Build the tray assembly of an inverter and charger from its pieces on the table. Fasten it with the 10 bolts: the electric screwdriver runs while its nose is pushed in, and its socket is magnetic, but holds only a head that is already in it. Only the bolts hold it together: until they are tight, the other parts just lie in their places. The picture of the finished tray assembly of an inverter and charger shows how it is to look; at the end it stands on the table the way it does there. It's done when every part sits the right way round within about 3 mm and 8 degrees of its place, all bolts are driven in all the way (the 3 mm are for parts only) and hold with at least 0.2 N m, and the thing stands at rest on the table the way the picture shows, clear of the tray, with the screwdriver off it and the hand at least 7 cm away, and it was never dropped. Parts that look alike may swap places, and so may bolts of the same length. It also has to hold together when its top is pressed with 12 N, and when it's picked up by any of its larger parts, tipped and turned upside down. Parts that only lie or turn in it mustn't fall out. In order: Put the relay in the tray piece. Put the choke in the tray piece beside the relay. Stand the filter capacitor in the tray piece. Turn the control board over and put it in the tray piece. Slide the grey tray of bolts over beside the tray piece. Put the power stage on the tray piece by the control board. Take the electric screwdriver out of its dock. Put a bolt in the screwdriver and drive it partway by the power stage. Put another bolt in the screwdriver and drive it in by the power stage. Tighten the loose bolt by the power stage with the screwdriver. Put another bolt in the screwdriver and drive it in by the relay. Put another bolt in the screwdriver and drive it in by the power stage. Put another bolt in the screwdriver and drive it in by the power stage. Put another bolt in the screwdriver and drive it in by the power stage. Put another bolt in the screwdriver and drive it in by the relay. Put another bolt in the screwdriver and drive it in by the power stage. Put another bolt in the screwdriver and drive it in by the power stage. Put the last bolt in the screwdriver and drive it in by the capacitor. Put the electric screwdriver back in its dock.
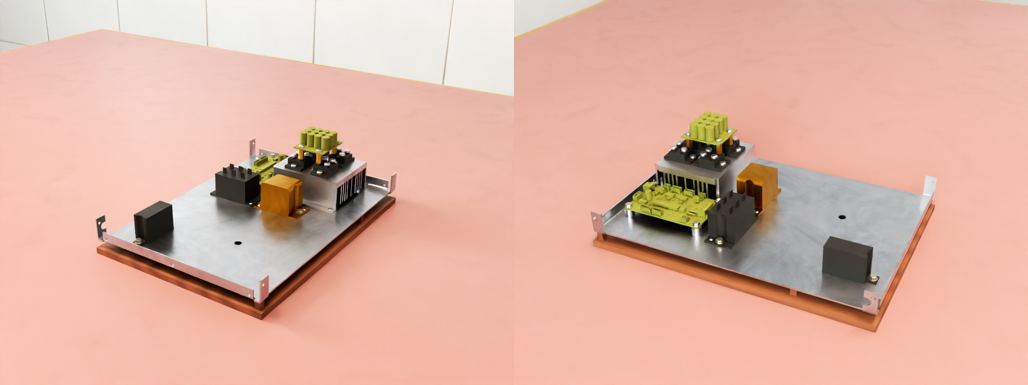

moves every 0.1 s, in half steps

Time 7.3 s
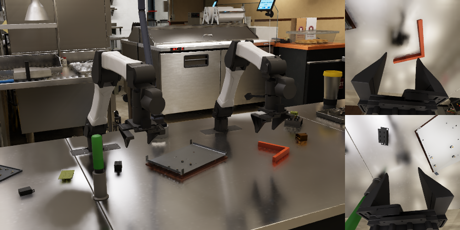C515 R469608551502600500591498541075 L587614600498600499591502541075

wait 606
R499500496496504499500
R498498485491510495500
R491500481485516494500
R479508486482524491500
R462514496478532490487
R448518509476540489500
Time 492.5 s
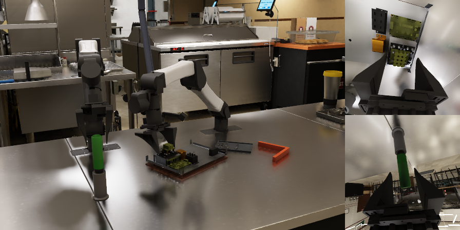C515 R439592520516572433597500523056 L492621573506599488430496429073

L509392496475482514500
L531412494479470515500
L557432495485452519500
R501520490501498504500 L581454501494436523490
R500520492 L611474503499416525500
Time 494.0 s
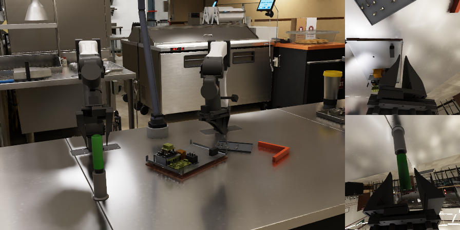C515 R439592519516571432597501523056 L548613591502600493567494426011

L573512599500350523497
L562516600501356521500
L550520599501366519500
L535518584500390515500
L518512565499416512500
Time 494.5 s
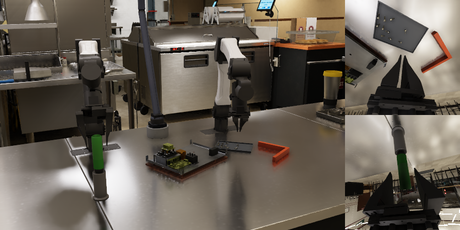C515 R439592519516571432597501523056 L564617612497600499600502498007

L505506536495442509500
L496502515
L493500502492478506500
hold
hold
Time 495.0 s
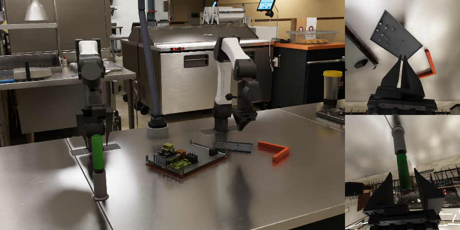C515 R439592519516571432597501523056 L565619617495600500598505520007

hold
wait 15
R501518488499500502500
R505516481498502501500
R508524471496504499500
R510536463
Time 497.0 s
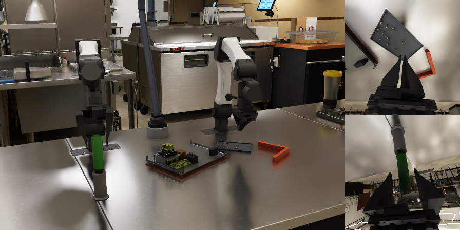C515 R440593517516571431597500523056 L565619617495600499598505521007

R511550459
R510560461500504500500
R511564468502504501500
R509560474504504501500
R508546477
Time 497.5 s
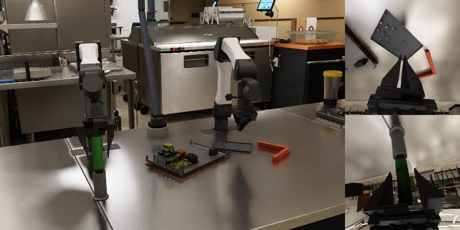C515 R441601513516572432597500523056 L565619617495600499598505521007

R505534483
hold
hold
hold
hold
R502522494502504501460
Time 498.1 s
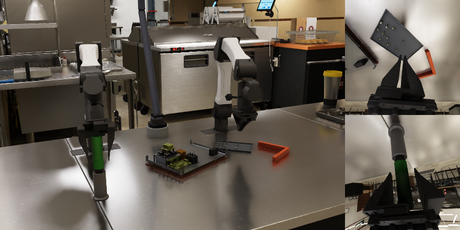C515 R442602511516571431597500523056 L565619617495600499598505521007

R502522494502504501460
R502522494504504501470
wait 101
L495496495
hold
hold
hold
hold
hold
hold
hold
hold
hold
hold
hold
hold
hold
hold
hold
hold
hold
hold
hold
hold
hold
hold
hold
hold
hold
hold
hold
hold
hold
hold
hold
hold
hold
R503520497502502501500
R502498494500502500500 L494508490493496502500
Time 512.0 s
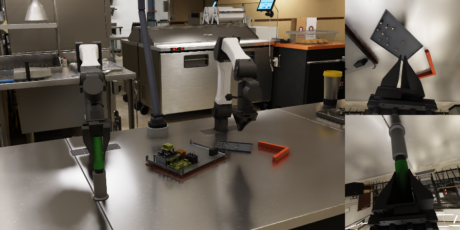C515 R441602511515571431597501522031 L565619617495600499598505521007

R502472494496502499500 L494524484496498501500
R501460496 L494540484496498499500
R502450499500502500500 L497552489499498498500
R502430501 L497564497
R502412501500502500500 L496568505505498497500
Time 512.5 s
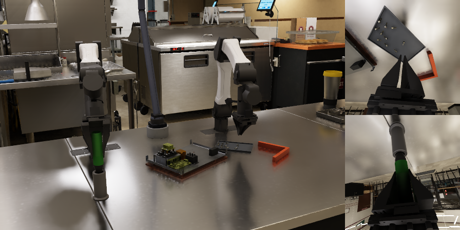C515 R441597512515572432597501522031 L565624617496600498598505521007

R503402497 L495564509505498497500
R503400497 L495554509505498497500
R503404497496502499500 L496540505
R502416499 L497530503
R506430502 L500522500501498498500
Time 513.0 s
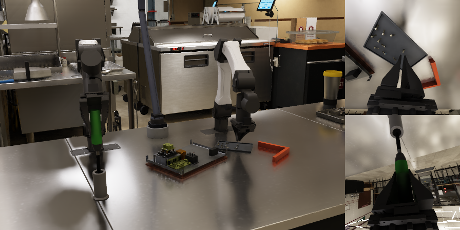C515 R441580511516569430598501522031 L564630619495600501598504521007

R512438503500500500500 L500518500
R533444509501492498500
R557444518499482498500
R588440526499472498500 L499514502
R611436534495464496500
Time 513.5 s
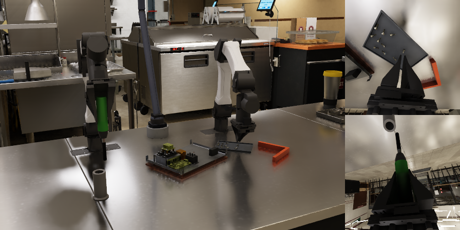C515 R449571513520570431596500529031 L564631619495600500598505521007

R628432547493458496500
R633432559493456496500
R634436572493454496500
R630442577493454496500
R626450584493454496500
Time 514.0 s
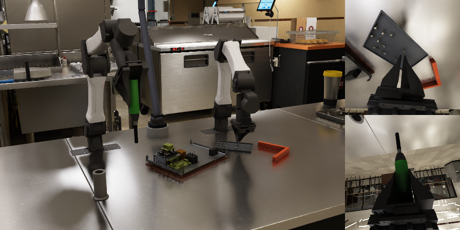C515 R473561525539567436585500552031 L564631619495600500598505521007

R620454591495454496500
R616454598493454494500
R610448605492454492500
R599434616489454487500
R586412627482452481500
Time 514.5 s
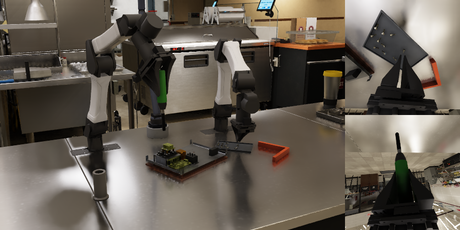C515 R494557544555566449569500573031 L564631619495600500598505521007

R582404632480452476500
R582402634479452471500
R576406641479452469500
R571416644481450470500
R566430646485450471500
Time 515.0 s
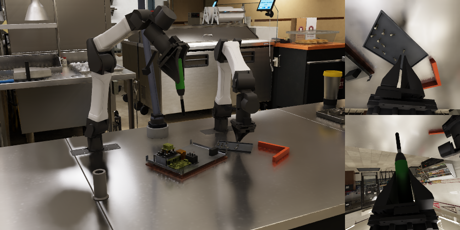C515 R509550569571560464545500589031 L564631619495600500598505521007

R559438649486450474500
R552442653489450472500
R545440655489450470500
R532446656492452469500
R523452653492452469500
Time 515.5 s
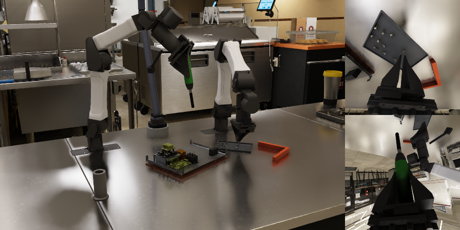C515 R517551597580558486518500598031 L564631619495600500598505521007

R514460639494456469500
R508462616495462472500
R508458585497470472500
R508452560499478473500
R510446540
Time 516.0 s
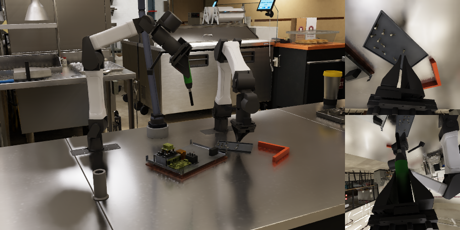C515 R517554616582557501499499600031 L564631619495600500598505521007

R507446527499488473500
hold
R504446516499492475500
hold
R507446512
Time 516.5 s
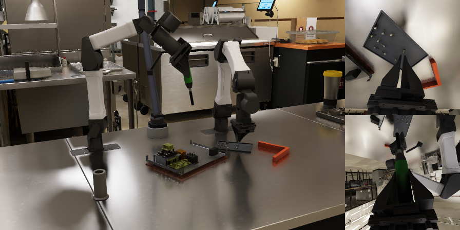C515 R517554618583556503497499600031 L564631619495600500598505521007

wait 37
L502516501
L502522499501498498500
L506528500
L508534502
L509536505
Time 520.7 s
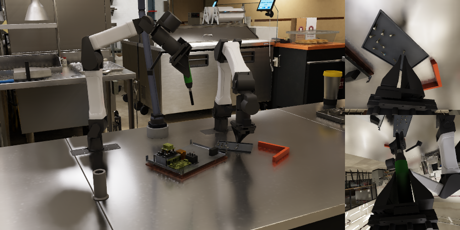C515 R517554618583556503497499600031 L564632619495600500598505521007

L509534505
L509530505
L509526505502500499500
L510522503
L508522500
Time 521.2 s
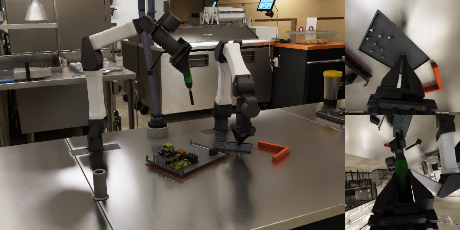C515 R517554618583556503497499600031 L565635619495600500597504522007

L509520498
L507520496502500499500
hold
L507516496
hold
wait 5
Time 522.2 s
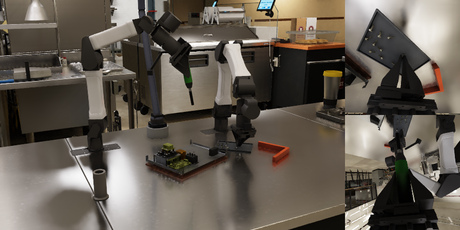C515 R517554618583556503497499600031 L565636619495600500597504522007

hold
hold
L508514494501500498493
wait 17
R517446507501498475500 L505502495
R532448505501506475500 L505484495497500497500
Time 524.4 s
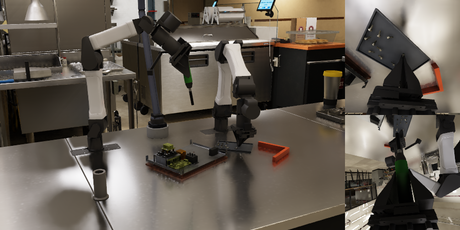C515 R517554618583556503497499600031 L565636619496600500597504522001

R544450512502508476500 L507474498
R557454526505508474500 L507468498
R562474538506508479500 L507462498
R566498547504504485500 L505458495
R555502542504504486500 L497456495495496503500
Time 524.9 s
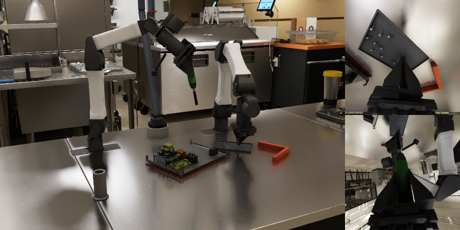C515 R522555624583556503497498600031 L565634619496600501597504522001

R541496532 L481454493495490511500
R527486516502506484500 L459466507504480524500
R519474505503506482500 L432482527516470540500
R516466502 L410490542527458553500
R514458502504504478500 L393488550536446566500
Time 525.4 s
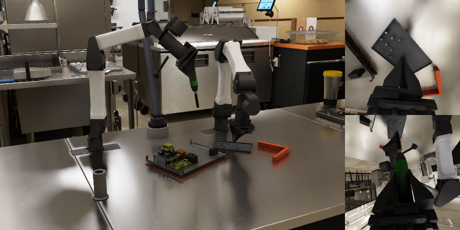C515 R523558627582557503497498600031 L558630621482598503593516532001

L380482554544436574500
L371472554555430581500
L372456544558424584500
L380442530560422585500
L392430514562420583500
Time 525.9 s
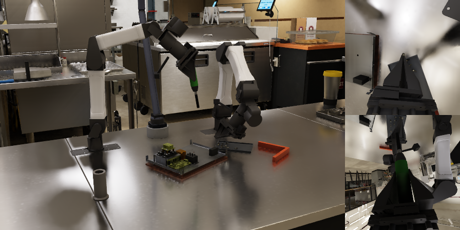C515 R523559627582557503497498600031 L540627628442580512564536568001

L407420500565420582500
L424412483567420580500
L438406471570420579500
L453408460571424575500
L467412454571426573500
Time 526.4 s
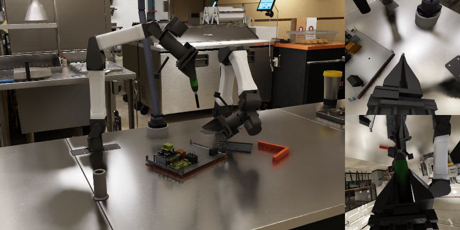C515 R523559627582557503497498600031 L528615627412547503517525595001

L482418454565434567500
L493424457555442558500
L495434465544456545500
L492444475532470534500
L490454485
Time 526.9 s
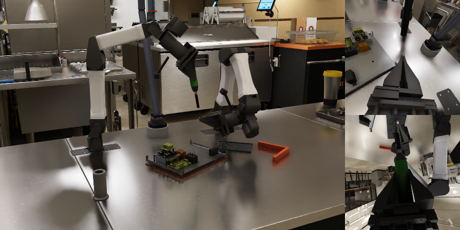C515 R523559627582557503497498600031 L526605622403523488488501599001

hold
hold
L494480498
L497486497505496505500
L499492496499498502500
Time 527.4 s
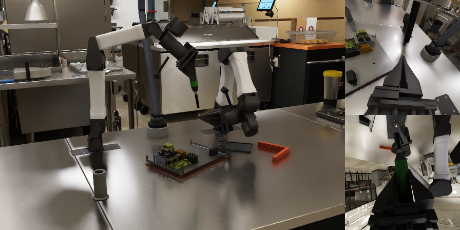C515 R523559627582557503497498600031 L526603621403521485485498599001

L500494494
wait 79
R512448501501502475500 L499494496
R515440500500502471500 L499496498498500499500
R515438500498500468500 L498498499
R511446499497500466500
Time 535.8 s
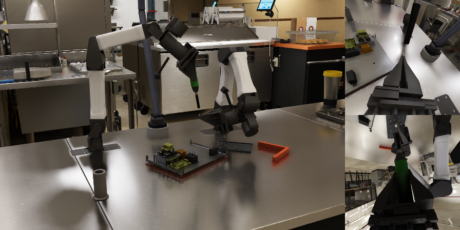C515 R524559627583556503497498600031 L526603621403521486485498599001

R505454497
R499462498
R499462498
R501458496
R505450497
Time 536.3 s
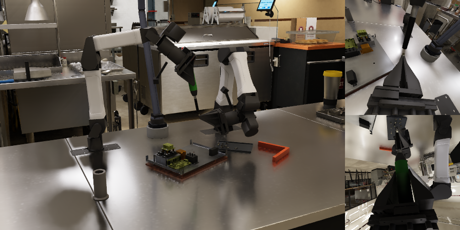C515 R522563627584555503497499600031 L526603621403521486485498599001

R507444496
R509442496
hold
hold
hold
